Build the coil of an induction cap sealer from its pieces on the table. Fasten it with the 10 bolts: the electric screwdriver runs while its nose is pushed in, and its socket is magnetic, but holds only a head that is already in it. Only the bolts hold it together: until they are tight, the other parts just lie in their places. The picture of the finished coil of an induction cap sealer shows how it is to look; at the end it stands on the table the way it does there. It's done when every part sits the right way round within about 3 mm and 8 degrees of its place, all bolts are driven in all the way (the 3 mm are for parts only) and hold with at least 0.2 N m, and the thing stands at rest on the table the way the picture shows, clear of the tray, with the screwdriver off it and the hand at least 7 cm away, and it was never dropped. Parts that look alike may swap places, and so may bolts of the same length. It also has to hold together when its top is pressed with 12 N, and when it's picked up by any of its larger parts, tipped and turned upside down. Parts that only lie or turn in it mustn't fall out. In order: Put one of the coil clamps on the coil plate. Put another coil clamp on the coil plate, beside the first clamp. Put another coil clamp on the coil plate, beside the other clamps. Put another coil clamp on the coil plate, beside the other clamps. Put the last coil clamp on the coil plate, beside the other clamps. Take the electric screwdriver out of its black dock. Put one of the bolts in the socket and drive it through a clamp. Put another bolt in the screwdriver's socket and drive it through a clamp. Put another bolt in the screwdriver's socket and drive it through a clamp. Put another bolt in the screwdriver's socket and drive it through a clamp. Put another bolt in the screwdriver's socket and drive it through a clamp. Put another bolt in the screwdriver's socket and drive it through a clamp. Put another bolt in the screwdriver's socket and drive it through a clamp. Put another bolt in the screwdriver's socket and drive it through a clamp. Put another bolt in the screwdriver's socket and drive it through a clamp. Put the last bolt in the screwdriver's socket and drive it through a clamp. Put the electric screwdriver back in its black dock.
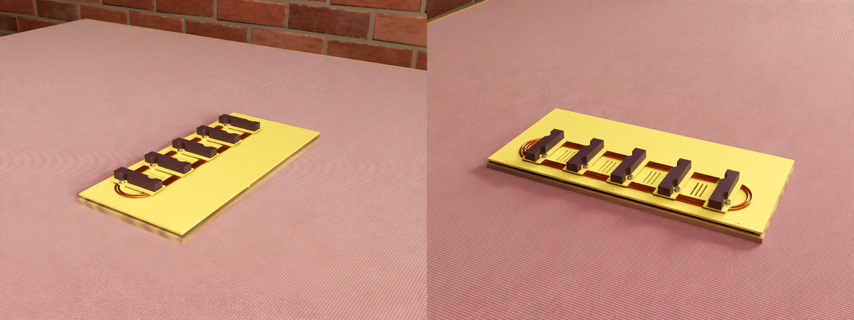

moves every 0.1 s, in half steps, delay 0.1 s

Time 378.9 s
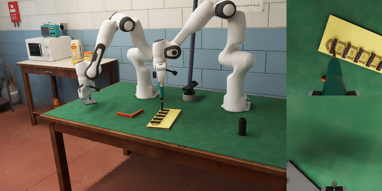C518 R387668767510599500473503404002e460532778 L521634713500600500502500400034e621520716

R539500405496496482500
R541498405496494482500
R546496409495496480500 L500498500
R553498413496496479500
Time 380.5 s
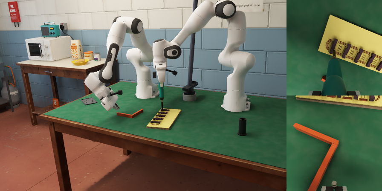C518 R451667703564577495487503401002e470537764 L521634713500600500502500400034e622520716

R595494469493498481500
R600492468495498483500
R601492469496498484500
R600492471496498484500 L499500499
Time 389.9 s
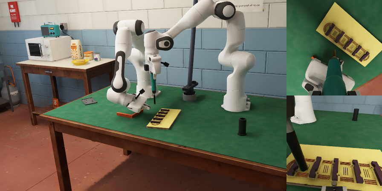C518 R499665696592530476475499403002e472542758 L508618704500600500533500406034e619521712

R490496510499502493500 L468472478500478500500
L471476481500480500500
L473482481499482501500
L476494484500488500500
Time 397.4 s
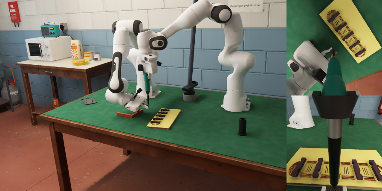C518 R497663698593525472471499404002e470542759 L499616697500600501552501414034e611524706

R503496500
R503496500
R500496500
hold
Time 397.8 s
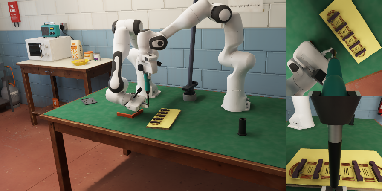C518 R498662698593526472471499404002e470541760 L499616697500600501552501414034e611524706

hold
hold
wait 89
R500500500500500500514
R500500500500500500508
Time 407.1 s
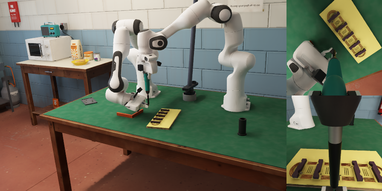C518 R498662698593526472471499404002e470541760 L499616697500600501552501414034e611524706

hold
hold
R493500504 L501492501
R473498509 L504480501
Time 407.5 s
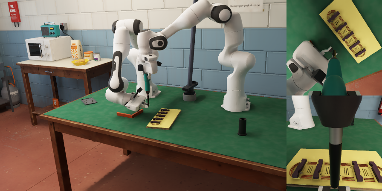C518 R498662698593525472471499404009e470541760 L499616697500600501552501414034e611524706

R451496522 L515476505
R433496543500500503500 L539494509
R424500562503500506500 L562516515
R419502572505500511500 L580528514500498500500
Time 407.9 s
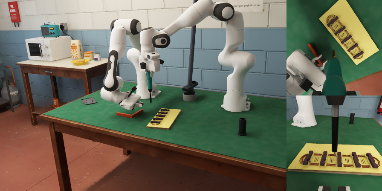C518 R486662705592527472471499404009e467540762 L505614699500600501552501414034e616522709

R418504576507500519500e495476532 L586532514
R418506576508500526500 L580538511
R419508572512500530500 L562544510
R421506571512500533500 L537546504
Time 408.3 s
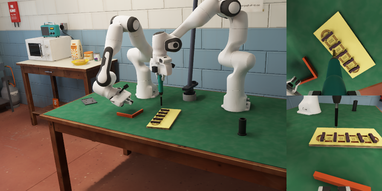C518 R468663721587542473470500404009e465535770 L522622702499600501552501415034e627519718

R422506572512500533500 L516544502
R424506571513500534500 L504534501
R427506568513500534500 L500520503
R425506566512500536500 L499508501
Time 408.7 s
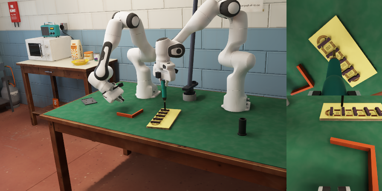C518 R452664736574564477469501405009e466529779 L525631702500600501553501415034e626519717

R422506569512500536500
R421506571512500536500
R421508571512500536500
R424508571513500534500
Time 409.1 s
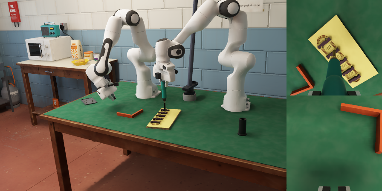C518 R435665751555581482468501405009e468525787 L525632702500600501552501415034e625519717

R424504571512502536500
R421504571512502536500
R417504569513502537500
R415504573513500537500
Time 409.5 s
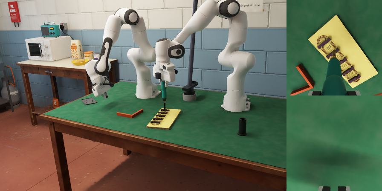C518 R418666766533594489467501406009e468523793 L525632702500600501553501415034e625519717

R415504576512500536500
R417506575511502531500
R419506569509502527500
R422506569508502523500
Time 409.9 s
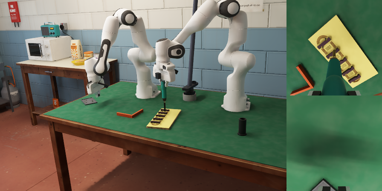C518 R400667782511599497466501406009e464524793 L525632702500600501553501415034e626519717

R428512566505500517500
R441528554504500510500e452532474
R458542535
R478548515
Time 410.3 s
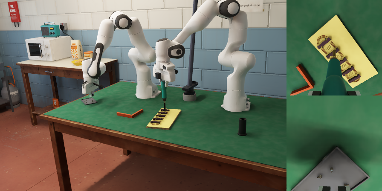C518 R386671795501600500466500406009e456529790 L525632702500600501553501415034e626519717

R491540505500500503500 L500498500
R497522500
hold
hold
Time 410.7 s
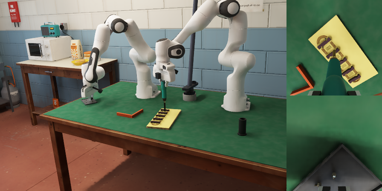C518 R384678796500600500466500406009e448535787 L525632702500600501552501415034e626519717

hold
hold
hold
hold
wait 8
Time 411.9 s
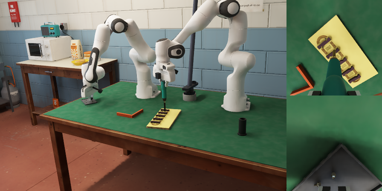C518 R384678796500600500466500406009e448535787 L525632702500600501553501415034e626519717

hold
hold
hold
hold
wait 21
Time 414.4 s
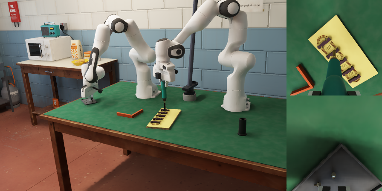C518 R384678796500600500466500406009e448535787 L525632702500600501553501415034e626519717

hold
hold
hold
hold
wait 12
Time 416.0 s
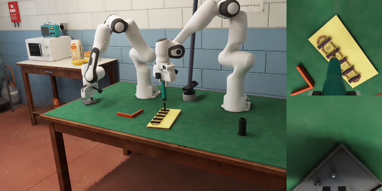C518 R384678796500600500466500406009e448535787 L525632702500600501553501415034e626519717

hold
hold
hold
hold
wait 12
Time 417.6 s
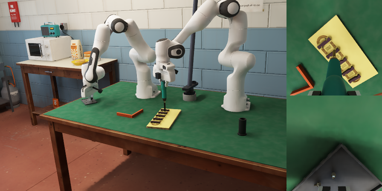C518 R384678796500600500466500406009e448535787 L525632702500600501553501415034e626519717

hold
hold
hold
hold
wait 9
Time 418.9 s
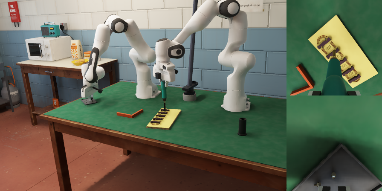C518 R384678796500600500466500406009e448535787 L525632702500600501553501415034e626519717

hold
R500508500 L503500500
R500518500 L504502501
R501520501 L503504500
R499512501 L503504500
R500506500
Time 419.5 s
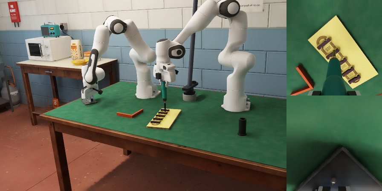C518 R384680796500600500466500406009e446537786 L525632702500600501552501415034e626519717

R501502501 L500502500
hold
L500502500
hold
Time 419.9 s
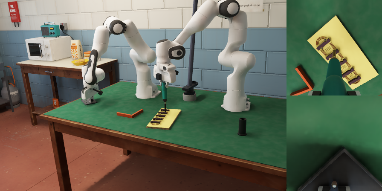C518 R384681796500600500466500406009e445537786 L526633702500600501553501415034e625519716

hold
hold
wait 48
L500500500
L499500501
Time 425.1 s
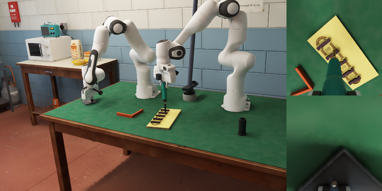C518 R384681796500600500466500406009e445537786 L526633702500600501553501415034e625519716

hold
L499500501
L501502501
L501502501
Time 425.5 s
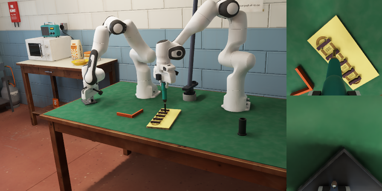C518 R384681796500600500466500406009e445537786 L526634703500600501552501415034e625519716

L500500500
hold
L500500500
hold
R500500500500500500490
hold
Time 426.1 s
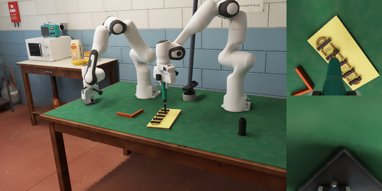C518 R384681796500600500466500406009e445537786 L526634703500600501553501415034e625519716

hold
hold
hold
hold
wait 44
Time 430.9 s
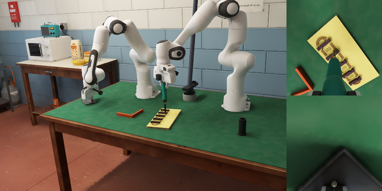C518 R384681796500600500466500406002e445537786 L526634703500600501552501415034e625519716

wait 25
R500484500
R501462499
R510448485
R525448468
R541460444500500497500
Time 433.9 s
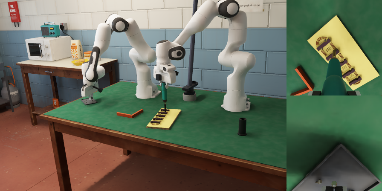C518 R385676796499600500465500406002e451532788 L526634703500600501552501415034e625519716

R551478426499500493500
R558492416497498489500
R561496416496498487500
R562498415495498483500
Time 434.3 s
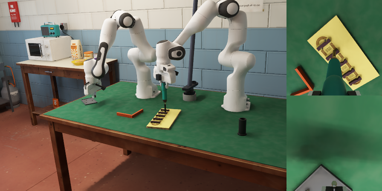C518 R396669781504600499465500406002e462527788 L526634703500600501552501415034e625519716

R562496415492498480500
R560494415491498479500
R557494412492500477500
R561496411492498477500
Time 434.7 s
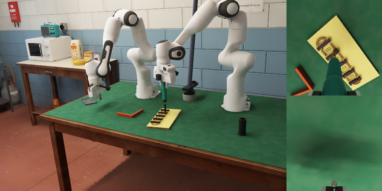C518 R409668763517598495466501406002e466526787 L526634703500600501552501415034e625519716

R567496414492498477500
R571496418491500476500
R575496425491500476500
R579496429491498476500
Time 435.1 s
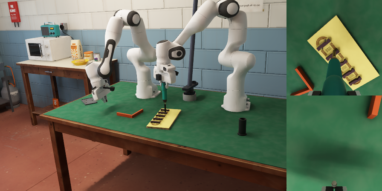C518 R423667744533594490467502406002e469526784 L526634703500600501552501415034e625519716

R581496431491498476500
R586496437489500474500
R593496444489500474500
R597494451489500474500
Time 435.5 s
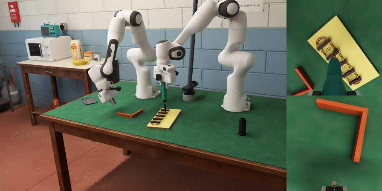C518 R441666730549586485468501405002e471527781 L526634703500600501552501415034e625519716

R598492461491498476500
R600492471491498476500
R602494479491500476500
R602496485491500476500
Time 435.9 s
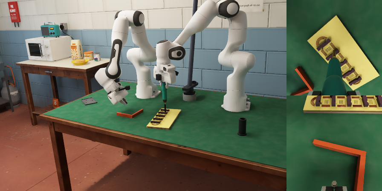C518 R463665721563575480469501405002e474527779 L526634703500600501552501415034e625519716

R599496488491500476500
R601496489492500477500 L500502500
R606492489492500480500e524502488 L500504500
R608492491493500481500 L500506500
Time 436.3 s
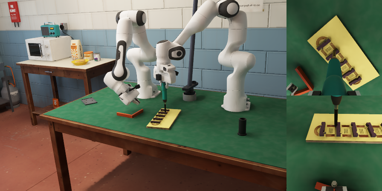C518 R482664718574564477469500405002e477527777 L526634703500600501553501415034e625519716

R608494491493500484500 L500508500
R605498494495500489500 L500508500
R602498494497500491500
R582514496497500494500
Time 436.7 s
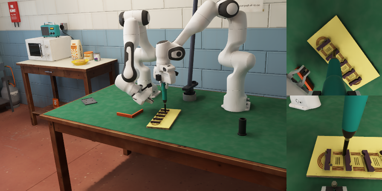C518 R508663717581552474470500405002e483528774 L525635703500600501553501415034e624519716

R558536497 L503506500
R533548499
R513544499
R500532500 L500506500
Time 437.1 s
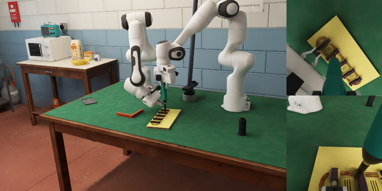C518 R522669716583550474470500405002e486532767 L526635703500600501552501415034e624519716

R499516501
R497506500
R497504500
R497506500
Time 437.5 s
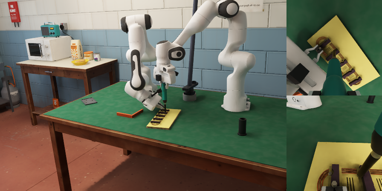C518 R522673716583550474470500405002e485535763 L526635703500600501553501415034e624519716

L500506500
hold
L501506499
L501508499
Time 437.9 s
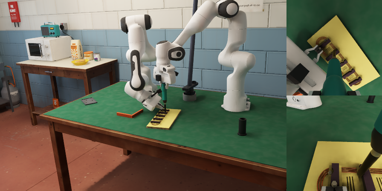C518 R522674716583550474470500405002e485535763 L525635703500600501553501415034e624519715

L503508500
hold
L501506501
L501506501
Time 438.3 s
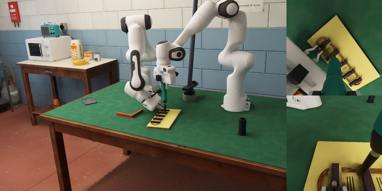C518 R522674716583550474470500405002e485535763 L526635703500600501553501415034e624519715

hold
hold
L500508500
hold
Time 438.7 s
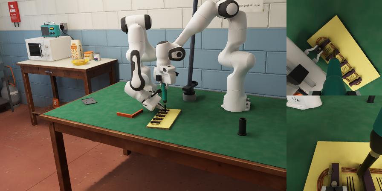C518 R522674716583550474470500405002e485535763 L526635703500600501553501415034e624519715

L501506499
L503506500
hold
L501508501
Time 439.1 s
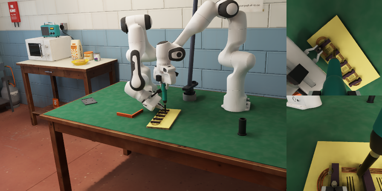C518 R522674716583550474470500405002e485535763 L526636703500600501553501415034e624519715

hold
hold
hold
hold
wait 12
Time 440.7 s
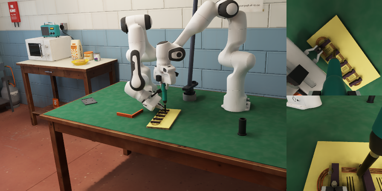C518 R522674716583550474470499405002e485535763 L526636703500600501553501415034e624520715

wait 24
L501496501
L501482501
L497468503
L489454503
L486460503500502500500
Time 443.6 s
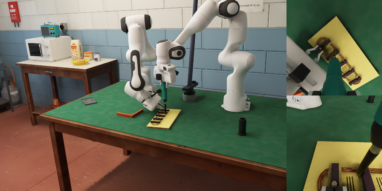C518 R522674716583550474470499405002e485535763 L526632703500600501553501415034e626519717

L492480500
R497494500 L496492499
R496476501 L496494501500502500500
R489462497 L494492503500504500500
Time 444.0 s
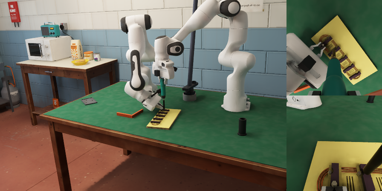C518 R522673716582550474470500405002e485535763 L524627703500600501552501414034e627519718

R476456492500498497500 L491490503500504500500
R462466487497498489500 L490488501499506501500
R449482482493496479500 L487486501499508501500
R444494482492494474500 L486486503500508500500
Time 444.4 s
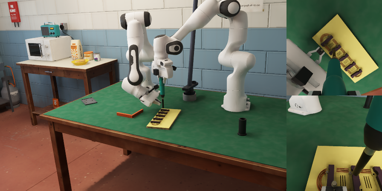C518 R517665714584547474470500405002e484530770 L522626704500600501549501413034e627519718

R441498482491494473500 L484484504500508500500
R448498483493496479500 L481480507500510500500
R458502488496498487500 L477478508500514500500
R473504492 L472478508500516500500
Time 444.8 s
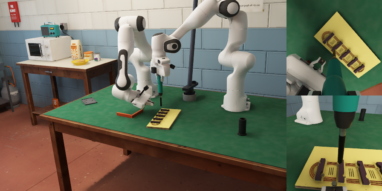C518 R505664711592531475474499403002e474537764 L519622705500600500543500409034e626519717

R490504498500500497500 L470478506500516500500
L469476508500518500500
L469474511500520500500
L469472511500520500500
